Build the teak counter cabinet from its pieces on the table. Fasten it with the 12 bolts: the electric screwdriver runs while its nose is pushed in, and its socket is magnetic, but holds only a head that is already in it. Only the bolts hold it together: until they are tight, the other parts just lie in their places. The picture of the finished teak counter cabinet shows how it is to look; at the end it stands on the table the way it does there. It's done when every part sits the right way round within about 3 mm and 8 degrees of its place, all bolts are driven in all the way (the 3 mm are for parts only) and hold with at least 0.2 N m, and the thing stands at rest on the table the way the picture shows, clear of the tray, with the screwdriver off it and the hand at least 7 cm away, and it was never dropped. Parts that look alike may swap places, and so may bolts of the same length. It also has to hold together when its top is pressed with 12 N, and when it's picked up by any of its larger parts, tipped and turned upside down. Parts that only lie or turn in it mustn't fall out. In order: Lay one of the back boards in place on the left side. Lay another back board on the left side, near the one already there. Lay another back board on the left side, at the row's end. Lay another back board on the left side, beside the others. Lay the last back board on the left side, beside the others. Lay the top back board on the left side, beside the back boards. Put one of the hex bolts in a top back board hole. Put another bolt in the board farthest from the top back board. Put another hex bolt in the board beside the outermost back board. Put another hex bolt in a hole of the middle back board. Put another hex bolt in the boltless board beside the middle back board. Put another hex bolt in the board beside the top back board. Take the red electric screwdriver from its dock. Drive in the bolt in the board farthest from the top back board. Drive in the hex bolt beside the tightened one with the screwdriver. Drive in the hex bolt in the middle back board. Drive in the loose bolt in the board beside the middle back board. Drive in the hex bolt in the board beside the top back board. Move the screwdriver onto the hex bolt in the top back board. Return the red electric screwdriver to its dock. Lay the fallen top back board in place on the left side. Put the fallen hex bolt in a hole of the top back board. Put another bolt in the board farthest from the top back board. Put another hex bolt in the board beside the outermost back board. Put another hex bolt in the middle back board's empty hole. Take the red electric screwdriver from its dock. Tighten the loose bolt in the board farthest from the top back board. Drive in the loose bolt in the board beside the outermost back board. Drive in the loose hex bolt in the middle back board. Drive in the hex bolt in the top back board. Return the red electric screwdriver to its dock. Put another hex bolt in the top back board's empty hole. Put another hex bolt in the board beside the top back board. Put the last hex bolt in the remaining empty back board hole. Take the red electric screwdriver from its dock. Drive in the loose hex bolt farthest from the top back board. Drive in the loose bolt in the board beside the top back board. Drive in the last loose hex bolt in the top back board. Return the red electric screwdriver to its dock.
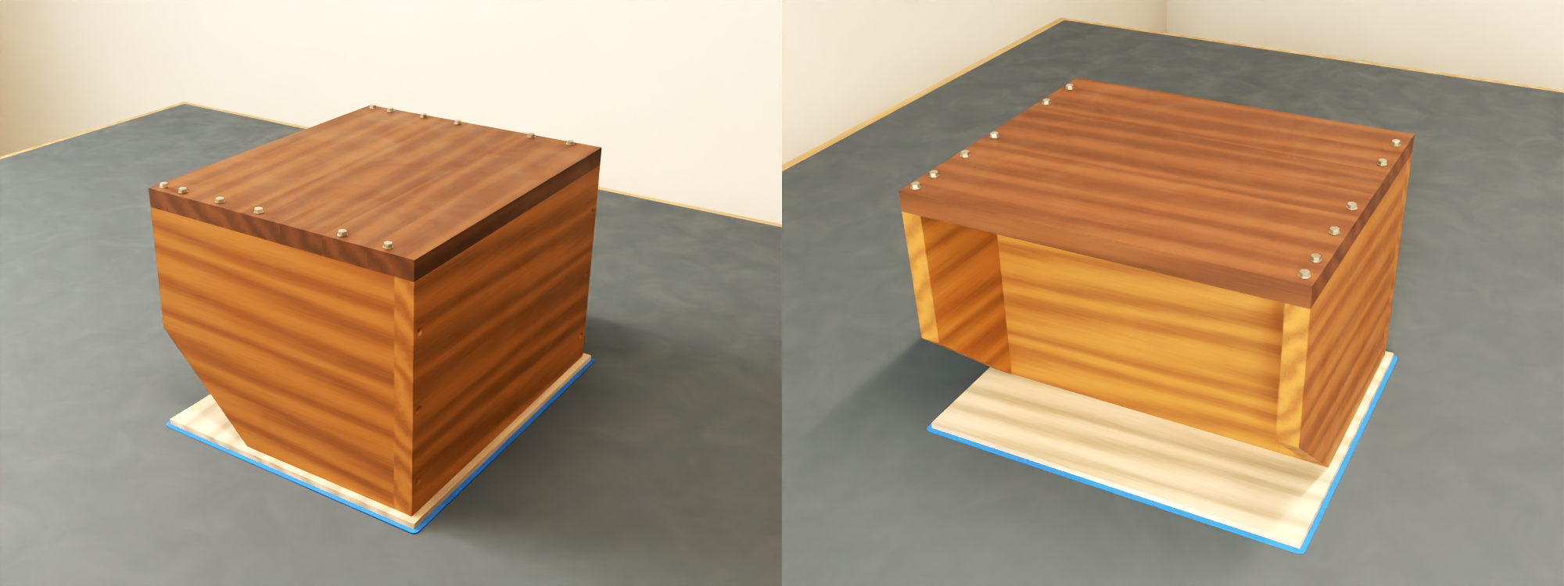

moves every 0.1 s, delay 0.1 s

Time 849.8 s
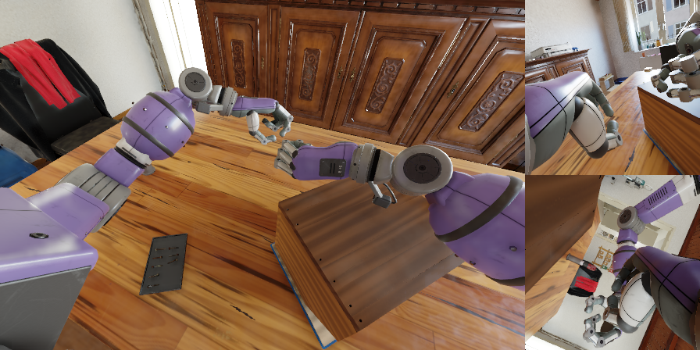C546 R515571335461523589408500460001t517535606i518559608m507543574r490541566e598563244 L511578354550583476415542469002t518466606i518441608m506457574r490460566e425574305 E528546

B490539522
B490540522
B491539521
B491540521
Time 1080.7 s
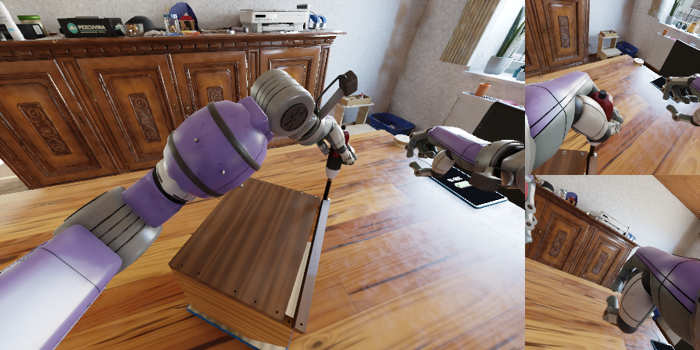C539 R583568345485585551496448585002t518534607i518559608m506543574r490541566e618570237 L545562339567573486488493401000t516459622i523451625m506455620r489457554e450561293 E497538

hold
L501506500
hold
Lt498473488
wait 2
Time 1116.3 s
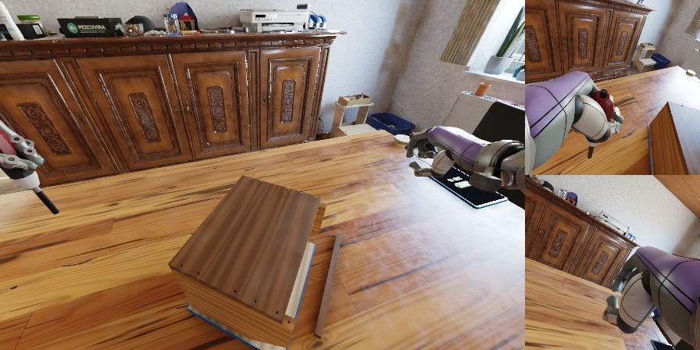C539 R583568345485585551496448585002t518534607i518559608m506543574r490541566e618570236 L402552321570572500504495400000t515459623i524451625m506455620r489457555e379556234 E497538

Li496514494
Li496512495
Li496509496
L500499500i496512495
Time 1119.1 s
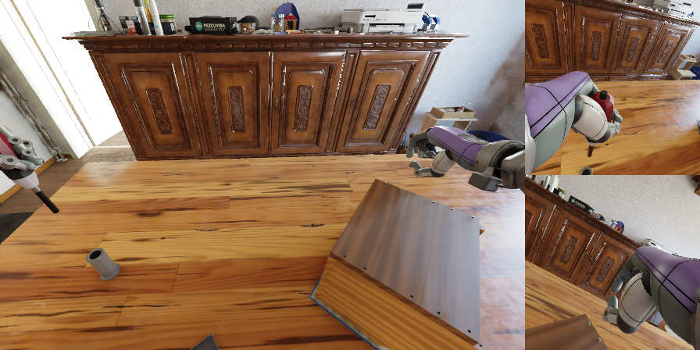C539 R583568345485585551496448585002t518534607i518559608m506543574r490541566e618570237 L402552321569572500504496400000t515460623i522450625m506456620r489457554e379556234 E497538

Li497515493
Li497514494
Li496513494
hold
Li496512495
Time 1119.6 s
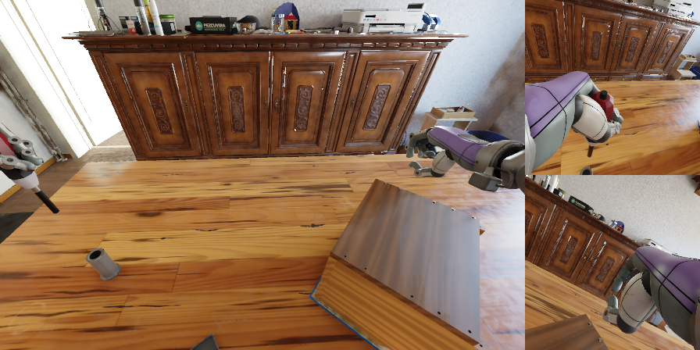C539 R583568345485585551496448585002t518534607i518559608m506543574r490541566e618570237 L402552321569572500504496400000t515460623i524451625m506456620r489457554e379556234 E497538

Li495508496
Li495510496
Li496514493 E511500
Li496513494 E535502
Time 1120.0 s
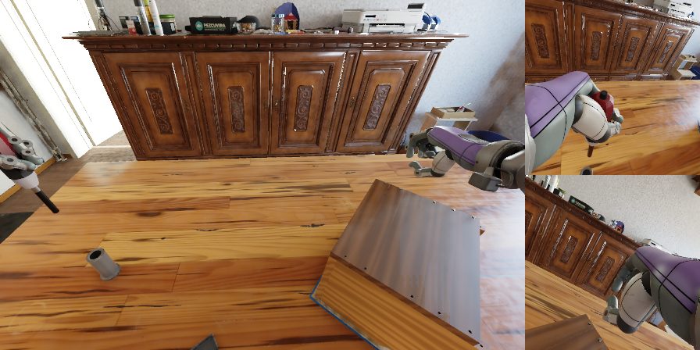C539 R583568345485585551496448585002t518534607i518559608m506543574r490541566e618570237 L402552321569572500504496400000t515460623i524451625m506456620r489457554e379556234 E497538

Li496510496 E568504
Li497503499 E600506
Li497509496 E624508
Li496512494 E634509
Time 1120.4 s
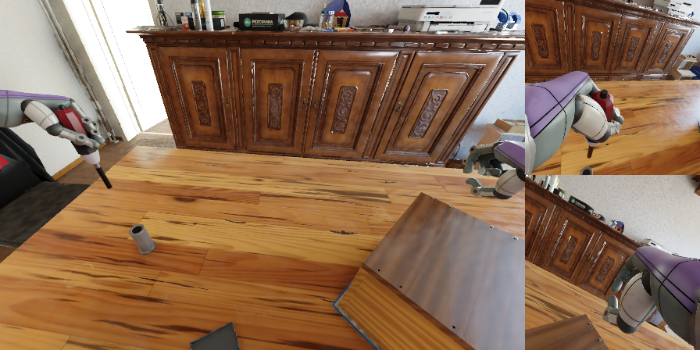C540 R614567315501585553522448583002t518534607i518559608m506543574r490541566e615570201 L435551346566572479474496403000t515459623i524451625m506456620r489457555e386556270 E515539

Li496511495 E630509
Li497507497 E611507
E580505
hold
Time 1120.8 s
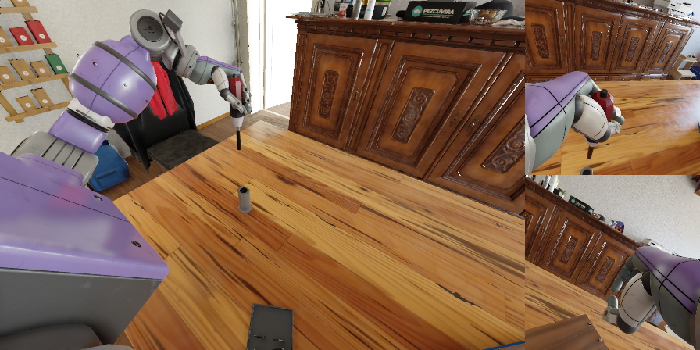C542 R642567252526585546558448563002t518534607i518559608m506543574r490541566e589569150 L499551363549572450432496427000t515459623i525453624m506456620r489457555e420555319 E543541

hold
hold
hold
hold
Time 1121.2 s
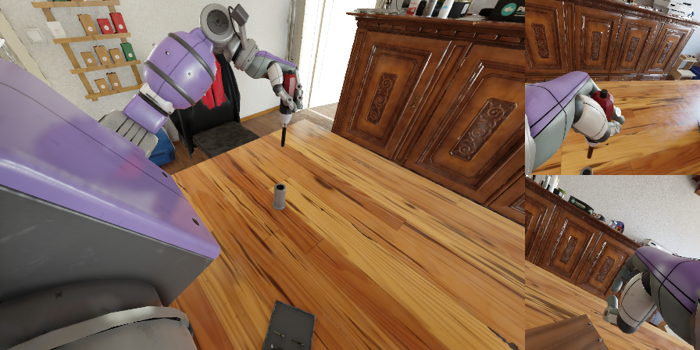C542 R644566230533585542567448553002t518534607i518559608m506543574r490541566e576569138 L520551362540572444421496438000t515459623i525453625m506456620r489457555e435555331 E552542

hold
Li496508497
hold
L500501500
L500506500i495511495
L500514500i495512495
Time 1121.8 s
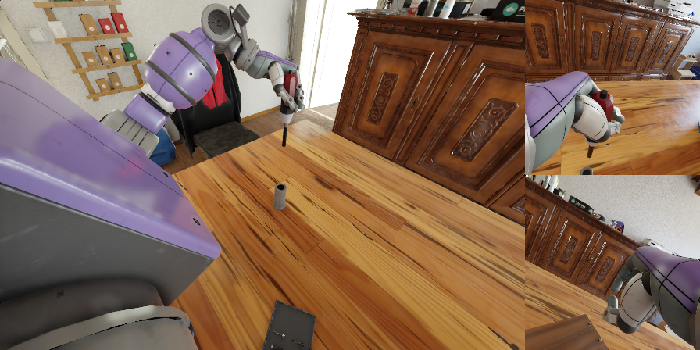C542 R644566229533585542567448553002t518534607i518559608m506543574r490541566e576569138 L520551362540572443421496439000t515459623i525451625m506456620r489457555e435555331 E552542

L499525499
L499534499
L500537500
L500539500500500500500
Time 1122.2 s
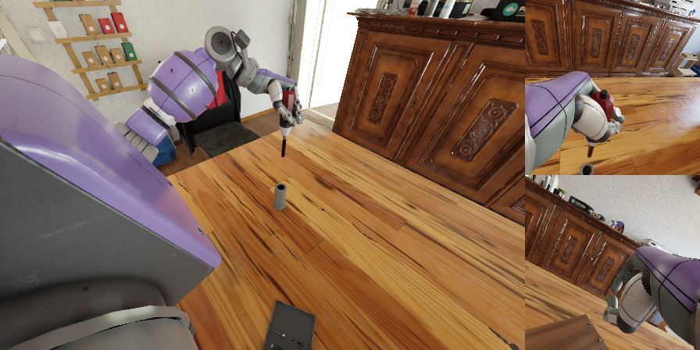C542 R644566229533585542567448553002t518534607i518559608m506543574r490541566e576569138 L520561362540572443421496439000t515459623i525451625m506456620r489457555e434561328 E552542

L499539499
L499536499m498513489
L500527500
L499517500
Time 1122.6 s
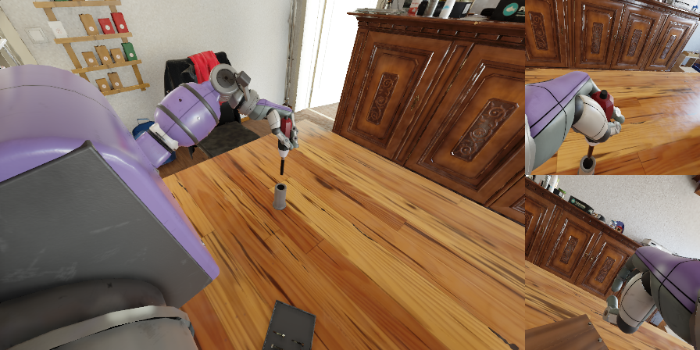C542 R644566229533585542567448553002t518534607i518559608m506543574r490541566e576569138 L520578362541572443421496439000t515459623i525451625m506456620r489457555e433569323 E552542

L499507500
L500501500
hold
Li494512495
hold
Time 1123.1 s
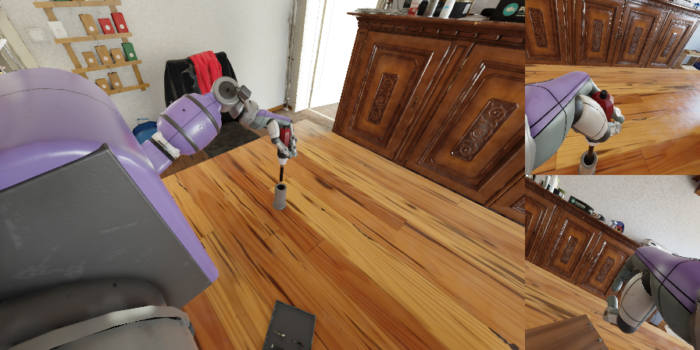C542 R644566229533585542567448553002t518534607i518559608m506543574r490541566e576569138 L519583362541572443421496438000t515459623i525451625m506456620r489457555e434572322 E552542

Li495515493
Li498519491
hold
Li496511495
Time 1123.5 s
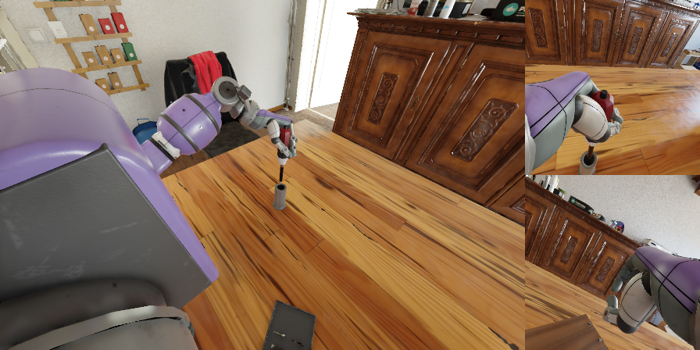C542 R644566229533585542567448553002t518534607i518559608m506543574r490541566e576569138 L519583362541572443421496438000t515460623i524453625m506456620r489457555e433572322 E552542

Li496509496
Li497511495
Li497514493
Li496513494
Li496505498
Li497507497m498513488
